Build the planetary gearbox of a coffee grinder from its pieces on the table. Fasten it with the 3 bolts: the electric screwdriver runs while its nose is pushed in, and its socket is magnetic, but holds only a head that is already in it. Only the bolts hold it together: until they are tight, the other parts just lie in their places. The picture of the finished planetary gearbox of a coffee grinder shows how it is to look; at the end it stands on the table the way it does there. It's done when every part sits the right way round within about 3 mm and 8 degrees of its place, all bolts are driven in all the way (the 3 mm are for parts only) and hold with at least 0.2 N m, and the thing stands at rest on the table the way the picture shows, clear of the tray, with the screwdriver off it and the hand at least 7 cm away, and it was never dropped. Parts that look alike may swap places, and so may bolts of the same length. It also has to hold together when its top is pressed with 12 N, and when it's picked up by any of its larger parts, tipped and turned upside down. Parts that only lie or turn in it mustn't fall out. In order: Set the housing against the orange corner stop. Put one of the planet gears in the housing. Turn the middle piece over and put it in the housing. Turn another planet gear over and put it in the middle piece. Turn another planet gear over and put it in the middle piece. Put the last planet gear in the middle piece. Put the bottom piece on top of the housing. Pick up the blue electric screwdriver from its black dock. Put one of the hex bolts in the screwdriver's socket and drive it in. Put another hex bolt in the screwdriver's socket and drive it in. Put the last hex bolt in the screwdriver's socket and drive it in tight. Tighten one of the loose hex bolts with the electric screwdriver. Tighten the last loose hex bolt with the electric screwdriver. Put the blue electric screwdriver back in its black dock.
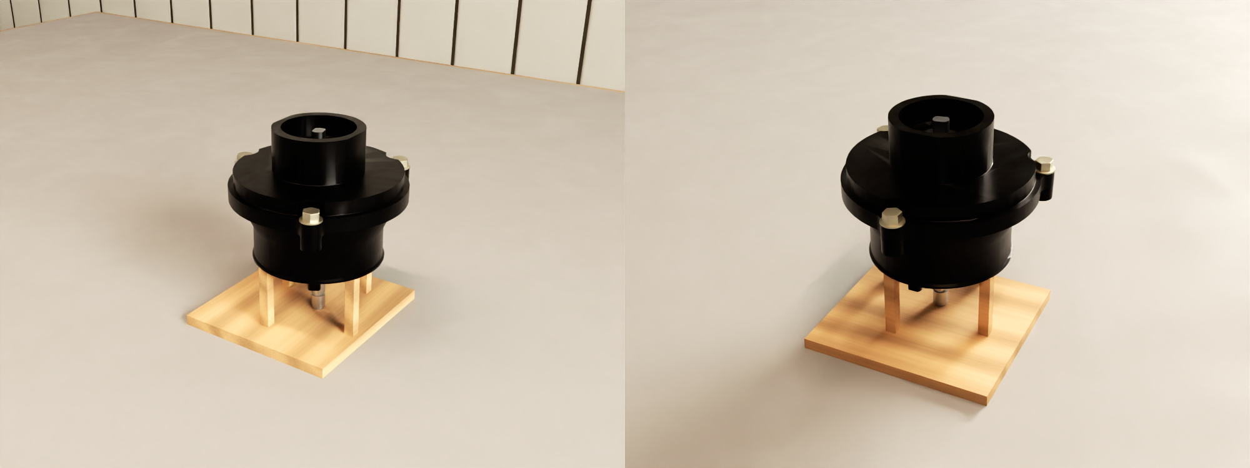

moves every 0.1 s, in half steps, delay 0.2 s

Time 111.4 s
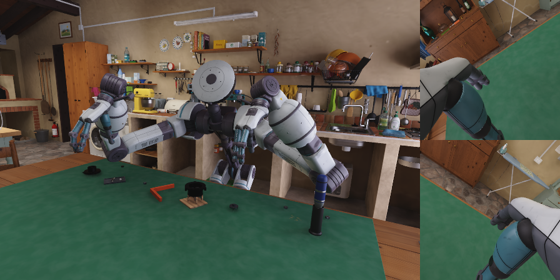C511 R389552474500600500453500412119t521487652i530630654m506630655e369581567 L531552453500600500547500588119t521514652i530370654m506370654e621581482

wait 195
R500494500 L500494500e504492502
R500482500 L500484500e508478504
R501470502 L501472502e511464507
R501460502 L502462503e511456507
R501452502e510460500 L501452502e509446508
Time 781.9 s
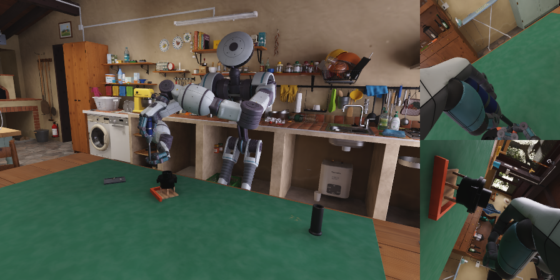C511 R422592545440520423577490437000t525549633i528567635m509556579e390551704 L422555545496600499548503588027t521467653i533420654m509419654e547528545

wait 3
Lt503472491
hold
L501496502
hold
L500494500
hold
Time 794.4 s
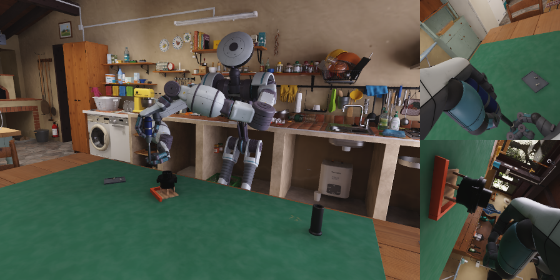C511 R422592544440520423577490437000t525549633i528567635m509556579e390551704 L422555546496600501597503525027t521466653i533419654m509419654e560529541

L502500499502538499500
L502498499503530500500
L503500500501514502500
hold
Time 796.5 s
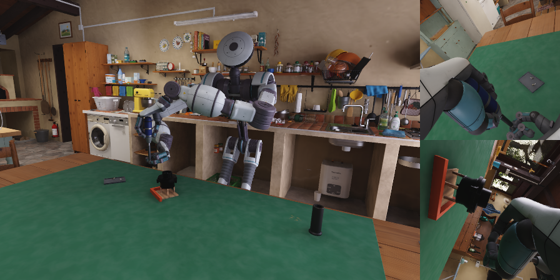C511 R422592544440520423577490437000t525549633i528567635m509556579e390550704 L422555546496600502597503526027t521466653i535420654m509419654e561528541

L502494503497462500500
Rt501503499 L504494505498462501500
Rt501502499i501496497m500500501 L501494504500462500500
Ri501495497m500500502 L497496502499462498500
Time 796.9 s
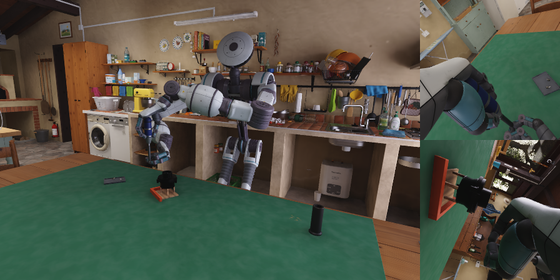C511 R422592544440520423577490437000t524549633i527567635m509556579e390550704 L422555545496600501586503551027t521466653i534420654m509419654e559527541

Rt501503498 L494496499499462498500e468490507
Rt501504498i501494496m500500501 L496496498499464498500
Rm500500499 L499494498499464498500
L501496504499464498500
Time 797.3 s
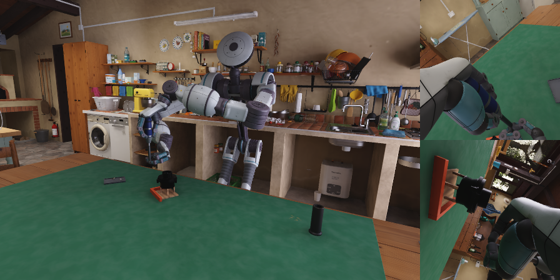C511 R422592545440520423577490437000t524549633i528567635m509556580e390550704 L421555546495600500568503573027t521466653i534420654m509419654e553527543

L502496503499474498500
Rm500500499 Lt504472491
L500496500
hold
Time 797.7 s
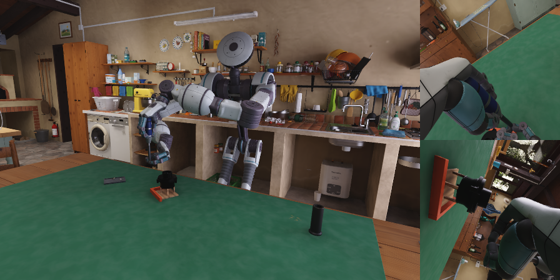C511 R421592545440520423577490437000t524549633i528567635m509556579e390550704 L421555545496600499549503587027t521466653i534420654m509419654e547527545

hold
Lt503472491
hold
hold
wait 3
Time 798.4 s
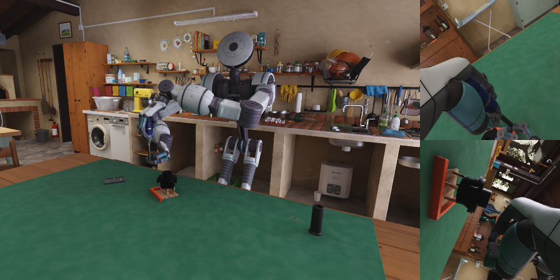C511 R422592544440520423577490437000t524549633i528567635m509556579e390550704 L421555545497600498548503588027t521466653i534420654m509419654e547527545

Rt501503499i501496497
Rt500501500i500499499
Rt500499500i500501500
hold
Rt500498500i500501500
R500500500t500498500i500502500
Rt500498500
hold
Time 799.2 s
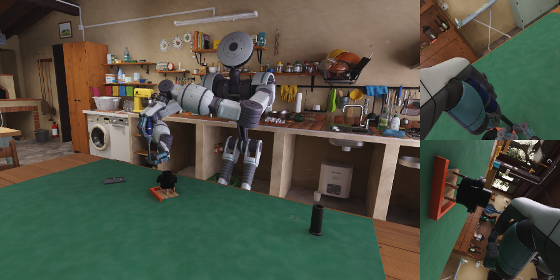C511 R421592545440520423577490437000t524548633i527569635m509556579e390551704 L421555545496600498548503588027t521466653i534420654m509419654e547527545

Rm500499505
Ri499501500m500498508
Rt500499500m500498509
Ri500501500m500500508
Rm500501506
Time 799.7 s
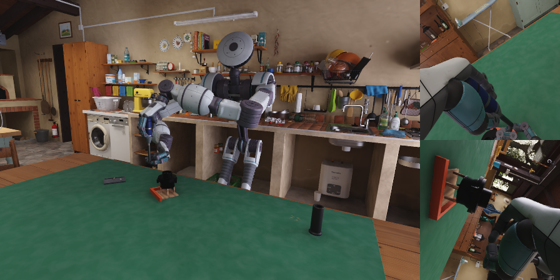C511 R421592544440520423577490437000t524546633i527570635m509554583e390551704 L421555545497600499548503588027t521466653i534420654m509419654e547527545

Rm500500503
Rm499500502
hold
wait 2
Rm500500501
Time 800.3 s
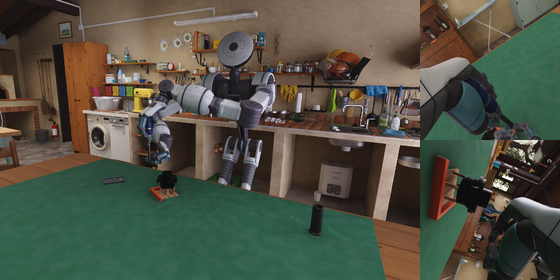C511 R421592544440520423577490437000t524545633i527571635m509554592e390551704 L421555545497600499548503588027t521466653i534420654m509419654e547527545

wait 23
Lt502472491
hold
hold
hold
hold
hold
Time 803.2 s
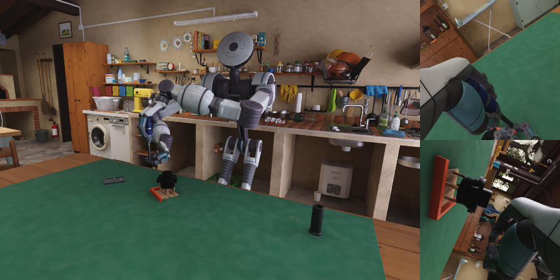C511 R421592544440520423577490437000t524545633i527571635m508554593e390551704 L421555545497600499548503588027t521466653i534420654m509419654e547527545

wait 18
Lt503473492
hold
hold
hold
Lt503472491
hold
L500496500
L500492500
L501486502
L501482502
L500474500e500484497
L500466500
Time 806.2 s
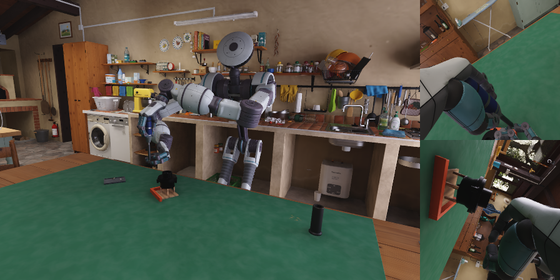C511 R421592544440520423577490437000t524545633i527571635m508554593e390551704 L421554545496600499548503588027t521466653i534420654m509419654e547527545

L500450500
L500434500e494464495
R497498500500502497500 L500416500
R490496497500504497500t500498500i499501500 L502406499500502500500
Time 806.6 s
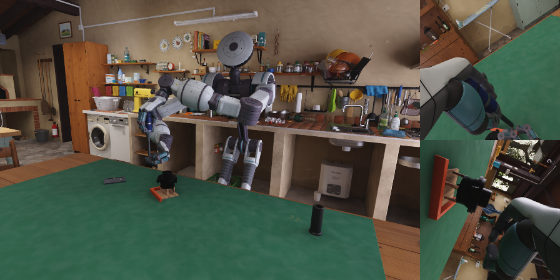C511 R421592544440520423577490437000t524545633i527571635m508554593e390551704 L421547545497600499548503588027t521466653i534420654m509419654e546523545

R474488492501510492500t500495500i499505500 L504420502500510500500e501456492
R459482489501516484500 L508438501500518500500
R445474485501520479500 L514466502500526500500
R437472483502524476500i500501500 L518484501501532502500
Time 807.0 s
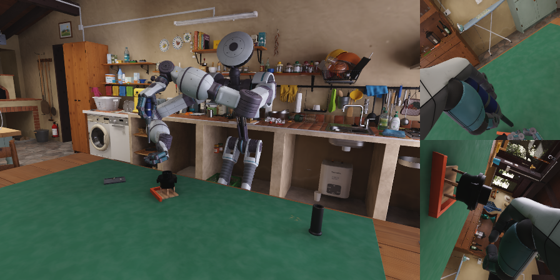C511 R420592544438522424575489435000t524544633i527572635m508554593e389550703 L422532545496600499549503587027t521466653i534420654m509419654e544513544

R435470485503526475500 L521498501501536502500
R436470486505528474500 L520502502500538500500
R441470490504528472500e490472480 L520500502500540500500
R445474492504526472500 L518500501503540500500
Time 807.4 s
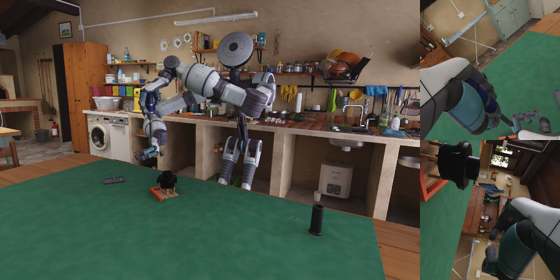C511 R405586541431535437559477423004t524540633i527576635m508554593e388547701 L425526546496600499569503573027t521466653i534420654m509419654e551513541

R448474495504526472500 L518502501503538500500e539510492
R452474497505526471500 L521504501501538502500
R459472499506524472500 L521500504501540502500
R464476500508522471500 L520502502503540500500
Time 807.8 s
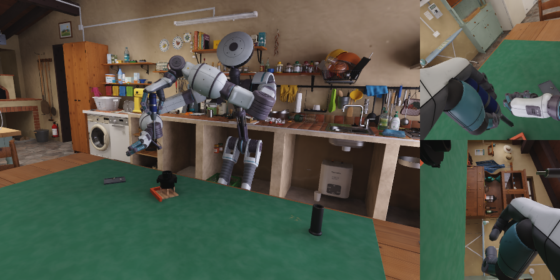C511 R393581540429551452537469413004t524540633i527576635m508554593e386542697 L429526546496600501586503550027t521466653i534420654m509419654e559516539

R466474501507522469500 L517502502503538500500m499513495
R470474503507522469500 L517502502500536500500
R478476507507520469500 L518502501500536500500
R485472507507520469500 L517500502502536499500
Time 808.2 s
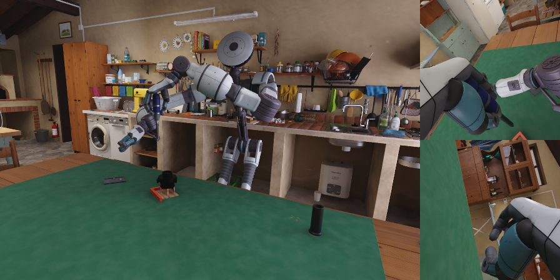C511 R385577541435568466515467407004t524540633i527576635m508554593e385537694 L433527547496600502597503523027t521466653i534420654m509419654e565518538

R489474509510518470500 L520500502503538500500
R493472508510516470500 L518500501503538500500
R497470510510514470500 L518502501502538499500
R504466512508514468500 L518500504500538500500e499500498
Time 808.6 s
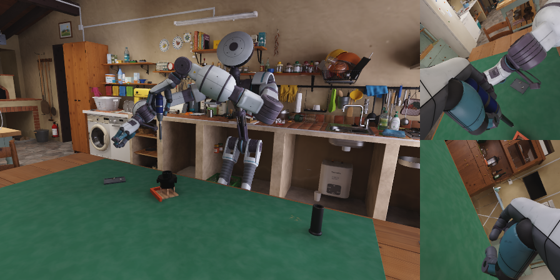C511 R382573542446581477496470405004t524540633i527576635m508554593e384533692 L436527547497600503600503500027t521466653i534420654m509419654e567521538

R510464513510514467500e493472488 L518500504500538500500
R514460515511512466500 L518500501502538499500
R518456514511510466500 L518500501502538499500
R522460516513508465500 L518506501502538499500
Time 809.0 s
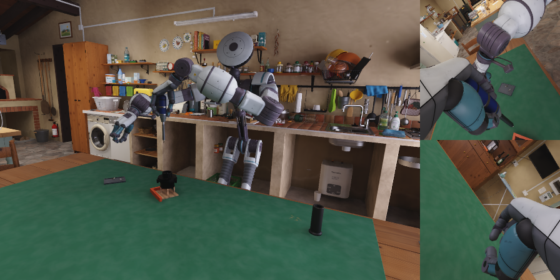C511 R383566546467594488478481404004t524540633i527576635m508554593e382528690 L441528548497600504595504468027t521466653i534420654m509419654e568522538

R518470519511510469500 L515518503500532500500
R504488525508512474500 L511536504499526498500
R482522532504516482500 L507566502500516497500
R458546537503522490500 L503584500e512542509
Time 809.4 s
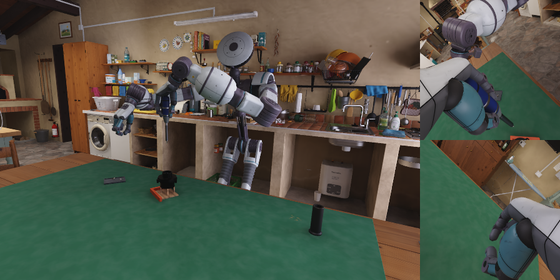C511 R388558549490600497469495405004t524540633i527576635m508554593e382524688 L444530548498600505583504444027t521466653i534420654m509419654e566524539

R445570543502524496500 L502598499502502499500
R442576543502524499500 L503596500
R439580542500524500500e500512543 L503586500
R439580542498526501500 L500568500
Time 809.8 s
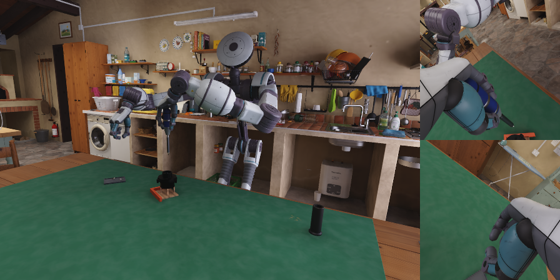C511 R383565556499600500457500410004t524540633i527576635m508554593e381526695 L446545548500600505578503438027t521466653i534420654m509419654e567533541

R438580543498526501500 L498542501
R439580542501526502500 L500522503
R438578541501526502500 L498506501e504498499
R438580541501526502500 L500502500
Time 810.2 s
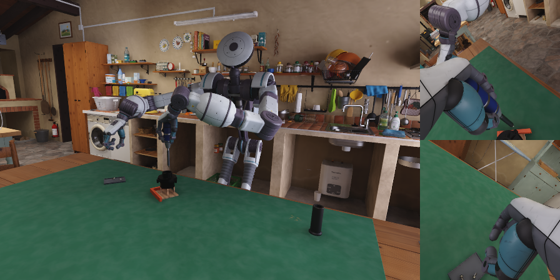C511 R368584566500600500439500421004t524540633i527576635m508554593e382529703 L446563548500600506578504438027t521466653i534420654m509419654e569541543

R438582541498524501500e505514519
R438582541498524501500
R442576540500524500500
R450570536501522502500
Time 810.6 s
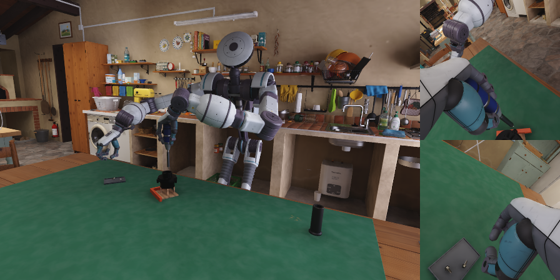C511 R355601575500600501425500434004t524540633i527576635m508554593e383533707 L446564548499600505578504438027t521466653i534420654m509419654e570541543

R462550527500516503500
R475534517500510503500
R488514507
R498506504500502500500
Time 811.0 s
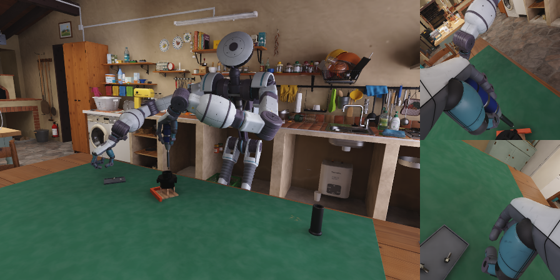C511 R344616583500600501416500446004t524540633i527576635m508554593e384537709 L445564548499600505578504438027t521466653i534420654m509419654e570541543

hold
hold
hold
hold
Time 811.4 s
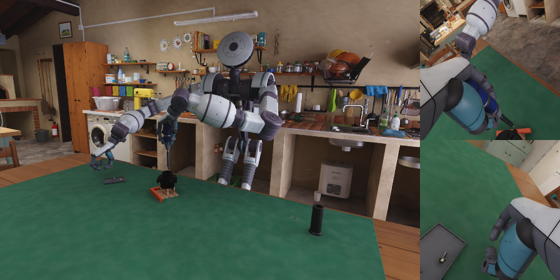C511 R342618584500600501415500448004t524540633i527576635m508554593e385538709 L446564548500600505578504438027t521466653i534420654m509419654e570541543

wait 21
Lt503473492
hold
hold
hold
hold
hold
hold
L500498500
L500502497
L502506496
L504508495
L504508495
L504506495
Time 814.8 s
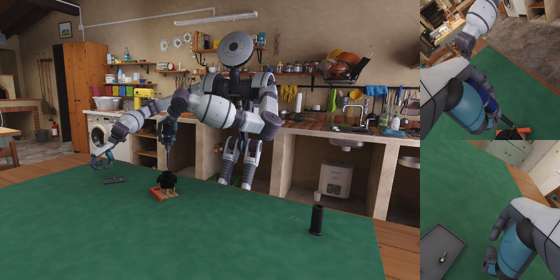C511 R342618584500600501415500448004t524540633i527576635m508554593e385538709 L446565548500600505578504438027t521466653i534420654m509419654e570541543

L502506496
L502506496
L502508496
L502506496
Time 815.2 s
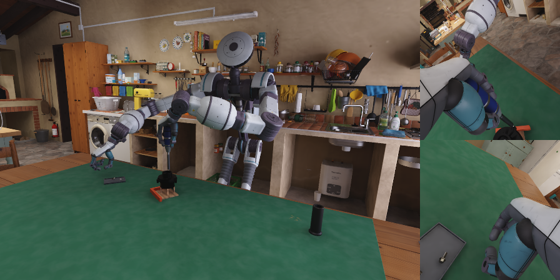C511 R343618584500600501415500448004t524540633i527576635m508554593e385538709 L446567546499600505578504438027t521466653i534420654m509419654e571542543

L499504498
L497502500
L498502501
L498502501
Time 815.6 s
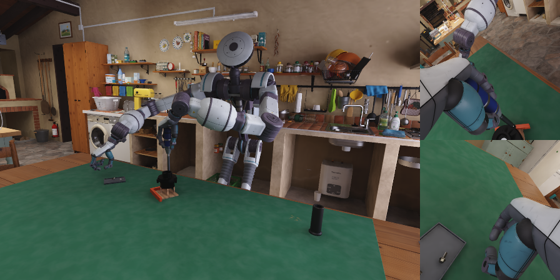C511 R343618584500600501415500448004t524540633i527576635m508554593e385538709 L446569546499600505578504438027t521466653i534420654m509419654e571543544

hold
L500500500
L500500500
hold
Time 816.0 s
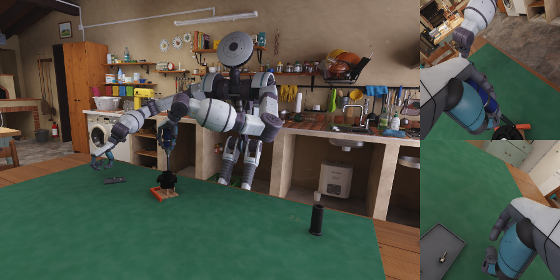C511 R342618584500600501415500448004t524540633i527576635m508554593e385538709 L446570546500600505578504438027t521466653i534420654m509419654e570543544

L498500501t502473492
L500502500
L500498500
hold
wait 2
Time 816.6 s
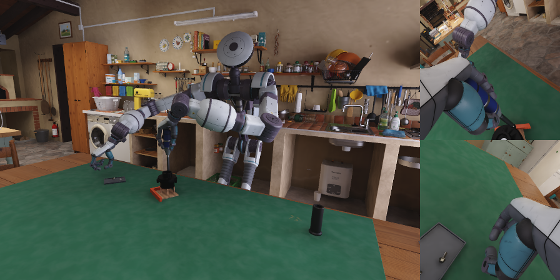C511 R343618584500600501415500448004t524540633i527576635m508554593e385538709 L446570546500600505578504438027t521466653i534420654m509419654e570543544

hold
hold
hold
hold
hold
hold
hold
Li498514496
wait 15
L498498501
L497498502
hold
L496500501
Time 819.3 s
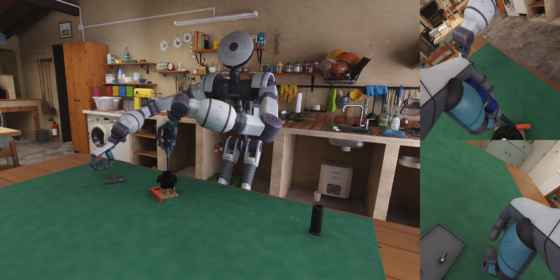C511 R343618584500600501415500448004t524540633i527576635m508554593e385538709 L446570546500600505578504438027t521466653i534420655m509419654e570543544

hold
hold
L498498501
hold
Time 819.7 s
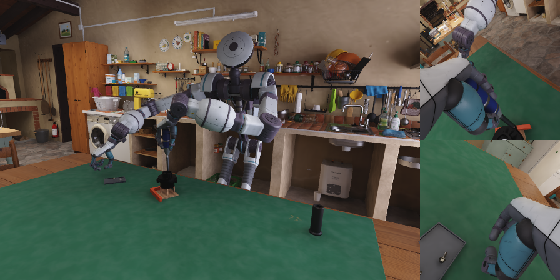C511 R343618584500600501415500448004t524540633i527576635m508554593e385538709 L445570546500600505578503438027t521466653i534420655m509419654e569543544

L502498499
L504498499i498514495
L504498499
L503500500
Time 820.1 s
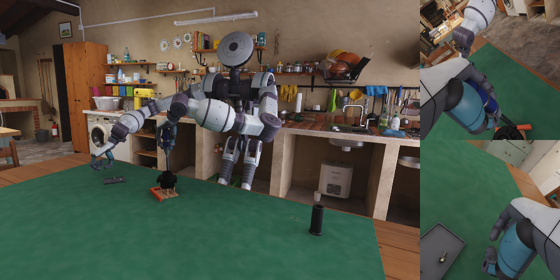C511 R342618584500600501415500448004t524540633i527576635m508554593e385538709 L445570546500600505578504438027t521466653i534420655m509419654e569543544

L502502499
L500502500
hold
L500504500
L500504500
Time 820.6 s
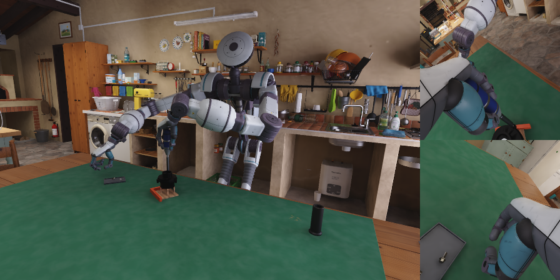C511 R343618584500600500415500448004t524540633i527576635m508554593e385538709 L445570546499600505578504438026t521467653i534420654m509419654e570544544

L500498500
hold
hold
Lt503472491
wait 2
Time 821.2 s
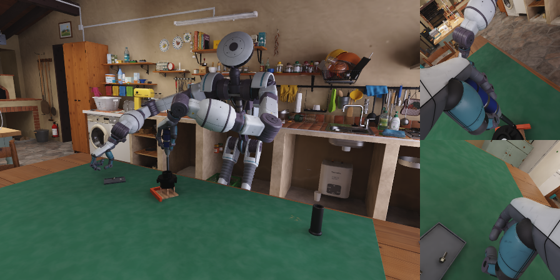C511 R343618584500600501415500448004t524540633i527576635m508554593e385538709 L445570546500600505578504438026t521467653i534420654m509419654e570544544

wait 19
L502498499t504472491
hold
L503500498
hold
L499498496
Lt502472491
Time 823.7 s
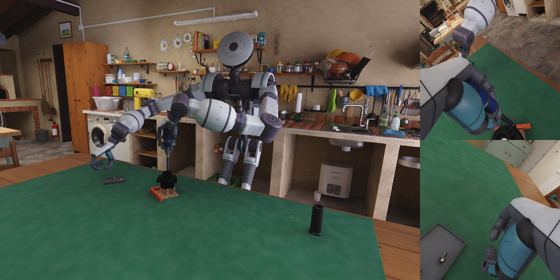C511 R343618584500600500415500448004t524540633i527576635m508554593e385538709 L446570546499600505578504438026t522467653i534420654m509419654e570544544

L503500498
L503500500
L497498500
L491498502
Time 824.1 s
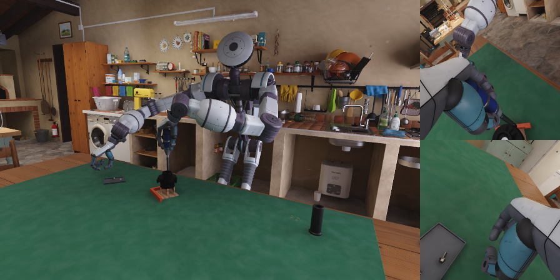C511 R342618584500600501415500448004t524540633i527576635m508554593e385538709 L446570545499600505578504438026t522467653i534420654m509419654e570544544

L492498503
L496500508
L503500508
L508498507
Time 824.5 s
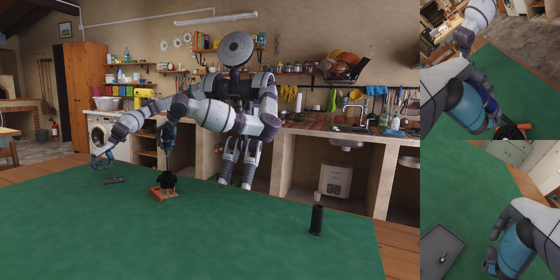C511 R343618584500600501415500448004t524540633i527576635m508554593e385538709 L445570545500600505578504438026t521467653i534420654m509419654e569543544

L507498499i497514496
L501498494
L498500494
hold
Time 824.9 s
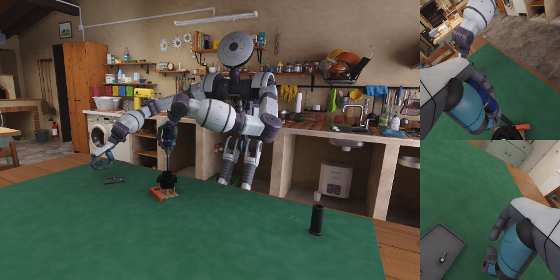C511 R343618584500600500415500448004t524540633i527576635m508554593e385538709 L446570546500600505578504438026t521467653i534420654m509419654e570544544

hold
L501502502
hold
L500504500
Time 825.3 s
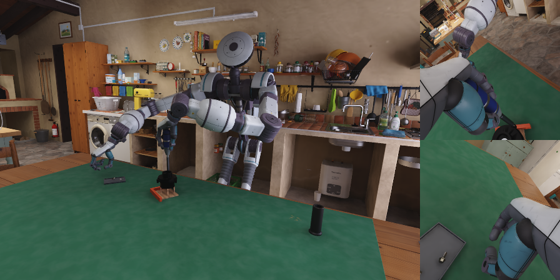C511 R342618584500600500415500448004t524540633i527576635m508554593e385538709 L445570546499600505578504438027t521466653i533419654m508419654e570544544

L500498500
hold
hold
hold
hold
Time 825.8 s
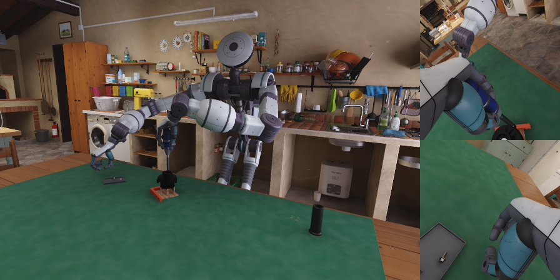C511 R343618584500600501415500448004t524540633i527576635m508554593e385538709 L446570546500600505578504438027t521466653i533419654m508419654e570544544

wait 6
Lt502473492
L500494500
L498490501
L498484504
L498480507
L498476507
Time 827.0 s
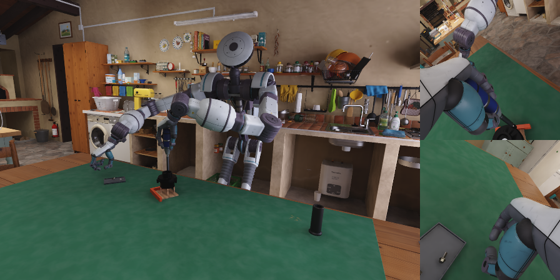C511 R343618584500600501415500448004t524540633i527576635m508554593e385538709 L445569546500600505578504438027t521467653i533420654m508419654e570543544

L498478507t501472491
L498484507
L499492506
Lm500513495
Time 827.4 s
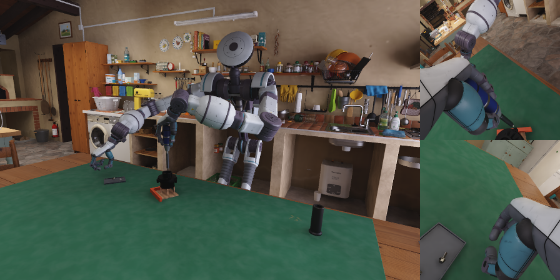C511 R342618584500600500415500448004t524540633i527576635m508554593e385538709 L445565547500600505578504438027t521467653i533420654m508419654e569542544

L500496500
hold
hold
Lt503473492
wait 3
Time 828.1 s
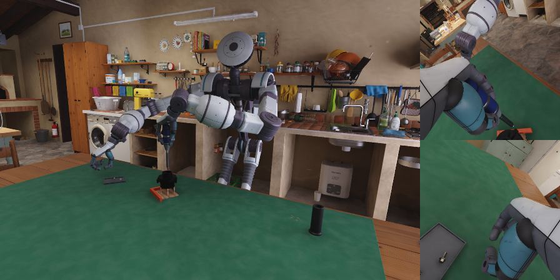C511 R343618584500600501415500448004t524540633i527576635m508554593e385538709 L445565548500600505578504438027t520467653i533420654m509419654e569542544

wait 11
Lt504472492
hold
hold
Lt503472491
hold
